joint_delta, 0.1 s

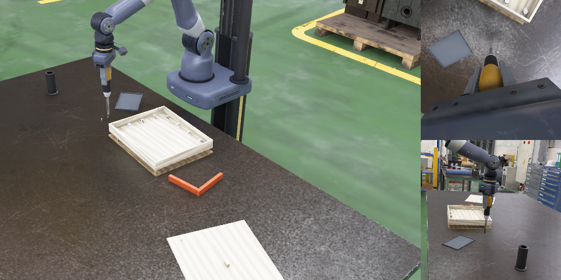R joints -1 33 77 0 69 -126, 539 8 175, 0 0 -100, 80 59 0, 36. Torso joints 430. Base. Camera 1514 1558 1062, -60 -59 -54, -73 68 5

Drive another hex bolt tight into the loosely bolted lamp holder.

R503504499500497497464 B500500500
